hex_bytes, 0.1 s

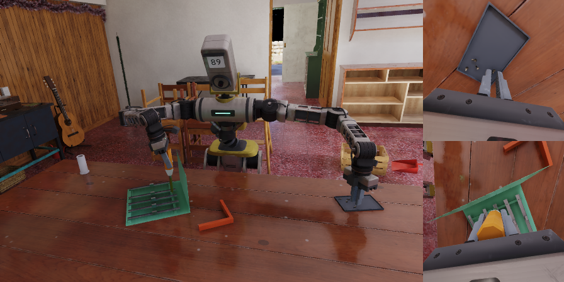R -206 486 1005, 26 96 1, 6 0 -100, 33. L 512 620 867, -1 100 0, 35 1 -94, 12. Base. Camera 1417, -2 37 93, 100 6 0

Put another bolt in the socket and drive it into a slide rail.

7F5801816800800800CB7800800800800800800E4B800800800
